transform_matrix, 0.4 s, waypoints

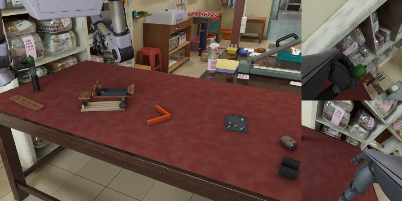R 450 -301 1002, 0 0 -100, 100 0 0, 96, tips 15 -13 123, 26 102 125, 5 104 125, -11 40 66, -27 38 60. L 595 87 939, 25 -97 -1, -97 -25 -5, 25, tips 15 -25 125, 22 -65 126, 5 -65 125, -12 -66 121, -30 -58 109. Base. Camera -1053 282 1391, 76 -49 -43, -54 -84 -1
right matrix: 0.002 1.000 0.001 0.450 1.000 -0.002 -0.002 -0.301 -0.002 0.001 -1.000 1.002; gripper: 0.096; thumb: 0.015 -0.013 0.123; index: 0.026 0.102 0.125; middle: 0.005 0.104 0.125; ring: -0.011 0.040 0.066; little: -0.027 0.038 0.060
left matrix: -0.043 -0.967 0.250 0.595 -0.019 -0.249 -0.968 0.087 0.999 -0.046 -0.008 0.939; gripper: 0.025; thumb: 0.015 -0.025 0.125; index: 0.022 -0.065 0.126; middle: 0.005 -0.065 0.125; ring: -0.012 -0.066 0.121; little: -0.030 -0.058 0.109
base: 0.000 0.000 0.000

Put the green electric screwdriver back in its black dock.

right matrix: 0.002 1.000 0.001 0.450 1.000 -0.002 -0.002 -0.301 -0.002 0.001 -1.000 1.003; gripper: 0.095; index: 0.026 0.106 0.124; middle: 0.005 0.107 0.125; little: -0.027 0.038 0.059
left gripper: 0.026; thumb: 0.015 -0.024 0.125; index: 0.022 -0.066 0.126; middle: 0.005 -0.066 0.125; ring: -0.012 -0.067 0.121; little: -0.029 -0.058 0.109
